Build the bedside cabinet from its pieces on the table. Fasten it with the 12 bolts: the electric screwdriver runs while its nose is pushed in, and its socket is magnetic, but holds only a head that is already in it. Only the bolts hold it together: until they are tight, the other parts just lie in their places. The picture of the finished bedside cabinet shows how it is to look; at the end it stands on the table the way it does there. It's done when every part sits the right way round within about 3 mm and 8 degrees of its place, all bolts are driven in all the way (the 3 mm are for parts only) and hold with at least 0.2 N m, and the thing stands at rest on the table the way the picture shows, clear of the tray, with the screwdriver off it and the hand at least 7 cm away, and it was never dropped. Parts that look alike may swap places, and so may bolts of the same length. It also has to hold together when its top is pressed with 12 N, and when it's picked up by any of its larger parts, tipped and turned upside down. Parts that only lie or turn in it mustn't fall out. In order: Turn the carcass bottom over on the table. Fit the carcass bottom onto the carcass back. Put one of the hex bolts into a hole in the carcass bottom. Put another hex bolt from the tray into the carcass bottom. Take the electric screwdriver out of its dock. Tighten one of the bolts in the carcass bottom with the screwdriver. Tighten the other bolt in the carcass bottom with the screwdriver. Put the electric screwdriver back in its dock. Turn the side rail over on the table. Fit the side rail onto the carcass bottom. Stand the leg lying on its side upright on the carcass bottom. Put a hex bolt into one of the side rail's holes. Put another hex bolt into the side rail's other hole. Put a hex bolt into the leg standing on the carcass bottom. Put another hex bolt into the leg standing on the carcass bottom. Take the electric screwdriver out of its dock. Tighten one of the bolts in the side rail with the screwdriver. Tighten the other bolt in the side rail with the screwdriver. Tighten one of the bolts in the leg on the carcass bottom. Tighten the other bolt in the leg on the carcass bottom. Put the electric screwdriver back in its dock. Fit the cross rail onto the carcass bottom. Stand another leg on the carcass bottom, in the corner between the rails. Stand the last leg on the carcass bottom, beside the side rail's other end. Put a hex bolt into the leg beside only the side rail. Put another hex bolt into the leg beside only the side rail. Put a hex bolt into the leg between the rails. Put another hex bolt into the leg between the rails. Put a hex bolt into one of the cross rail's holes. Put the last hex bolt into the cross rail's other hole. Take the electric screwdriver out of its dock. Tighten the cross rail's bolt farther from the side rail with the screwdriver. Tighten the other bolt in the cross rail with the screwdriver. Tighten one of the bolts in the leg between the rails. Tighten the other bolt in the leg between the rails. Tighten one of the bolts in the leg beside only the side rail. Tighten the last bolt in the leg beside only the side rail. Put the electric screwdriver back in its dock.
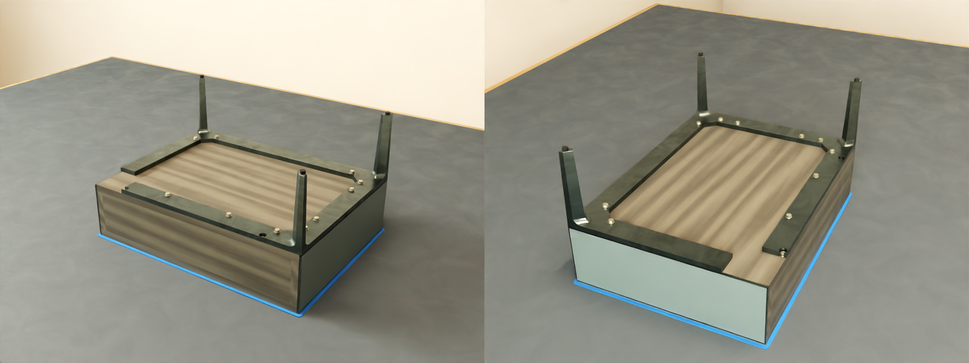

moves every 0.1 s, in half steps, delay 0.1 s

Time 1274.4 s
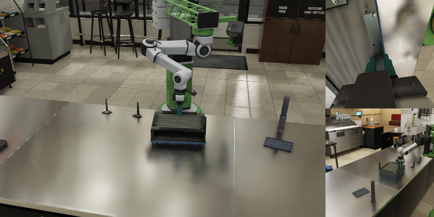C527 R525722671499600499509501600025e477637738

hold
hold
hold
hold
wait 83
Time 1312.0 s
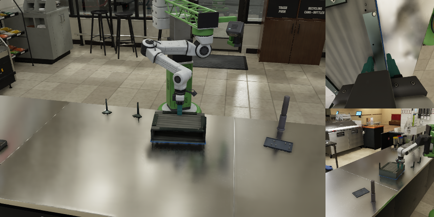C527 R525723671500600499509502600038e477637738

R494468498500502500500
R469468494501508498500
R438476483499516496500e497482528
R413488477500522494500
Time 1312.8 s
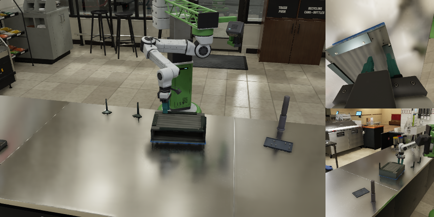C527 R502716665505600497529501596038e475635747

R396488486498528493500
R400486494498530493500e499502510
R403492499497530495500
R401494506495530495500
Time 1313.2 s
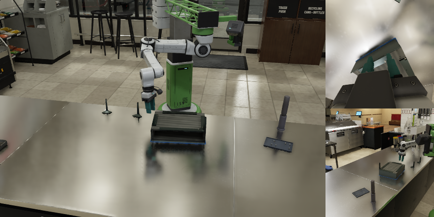C527 R479714662509599494550501587038e475636750

R399494514495532495500
R400494525495532495500e497508520
R403492530493532494500
R404494540493532496500
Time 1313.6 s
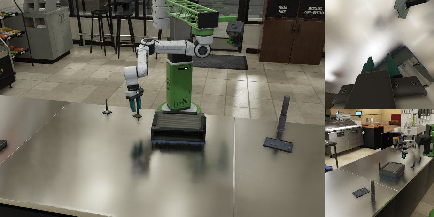C527 R457713665512599488569500573038e474639753

R410500550495532497500
R412494557495532497500e499504533
R415494562493532496500
R419494569492530498500
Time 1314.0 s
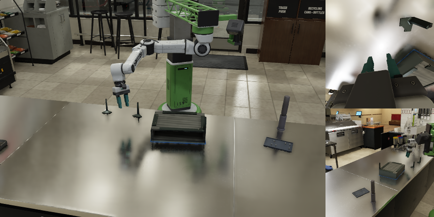C527 R437712675512597481584500554038e474641759

R425498577495530497500
R429494580494528498500e503502542
R433496586494526498503
R439494589492526498500
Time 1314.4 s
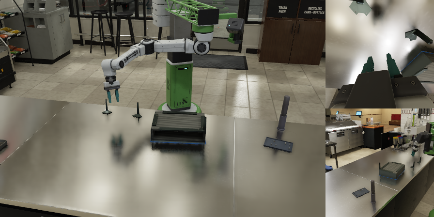C527 R420711691509596473594500534038e474643768

R444492586492526498500
R448494579494524498500
R455502569496520499496e503502521
R469516546498514499500
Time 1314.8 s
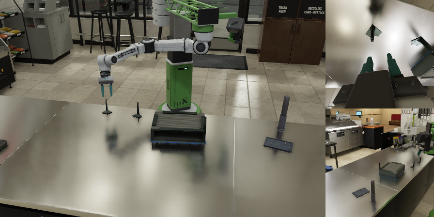C527 R407710710505594467599500515041e475645777

R484526523
R496526507500502500506
R501522502
R502510501
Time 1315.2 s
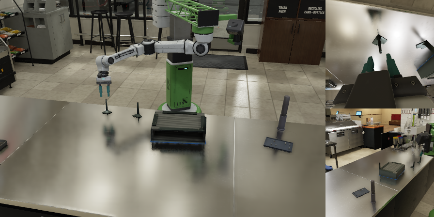C527 R403715716504594466600499509037e476647777

hold
hold
hold
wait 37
R501510502
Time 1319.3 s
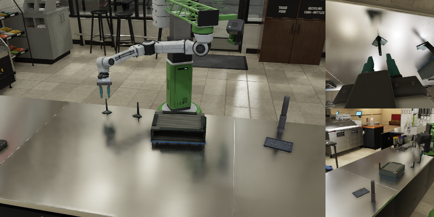C527 R403716716503594466600500509037e476648778

R505526503502500501503
R505536503
R504536499502500501494
R502532499
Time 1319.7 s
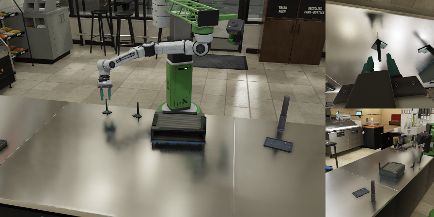C527 R404722717503594467600500509040e476651778

R500530500500500500489
R499526502
R500520500
R501512498
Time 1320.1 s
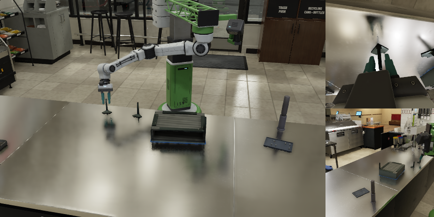C527 R404728717503594467600500509029e476655777

hold
hold
R499498502500500500471
hold
hold
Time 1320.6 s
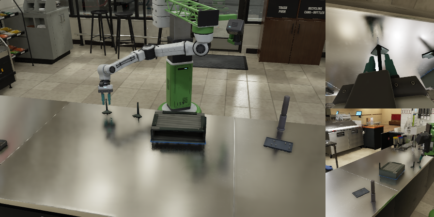C527 R404729717503594467600500509029e476656776

hold
hold
hold
hold
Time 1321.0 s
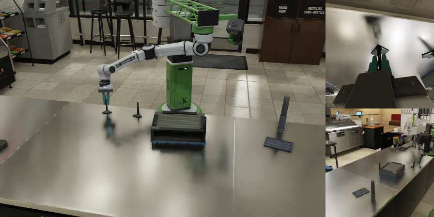C527 R404729717503594467600500509012e476656776

hold
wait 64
R500484500
R502466499e499474510
R514452493500496500500
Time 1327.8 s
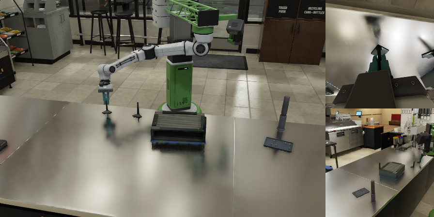C527 R404728717503594467600500509011e476655777

R531450486500492500500
R555456473500488500500
R579466461500484500500
R591476456498482499500e509478536
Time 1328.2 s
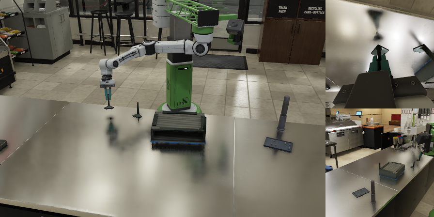C527 R410718713504594468599500514011e477648783

R595478455499480498500
R597476454499480498500
R603476455499480498500e505478518
R601470457498480499500
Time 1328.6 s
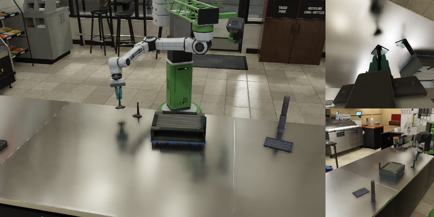C527 R431713704509594468596500528011e478644789

R599474454500480500500
R598480452501480498500
R594478451499480498500e494482484
R592478452498480499500
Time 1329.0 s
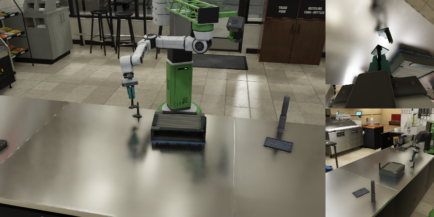C527 R453707694514594470591500542011e479640790

R591476456500482500500
R589476460500482500500
R589478462499480498500e493484471
R580486464499482498500
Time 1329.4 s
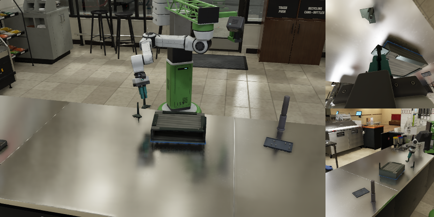C527 R473703684518594472584500554011e477636785

R567494466500486500500
R546510475500490500500
R522528487
R507528496
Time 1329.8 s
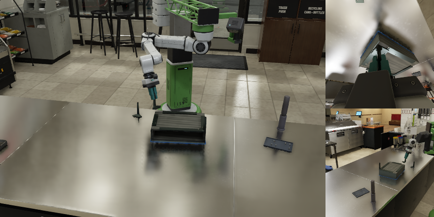C527 R487702677521594474577500563011e476635778

R501518498
R500508500
hold
hold
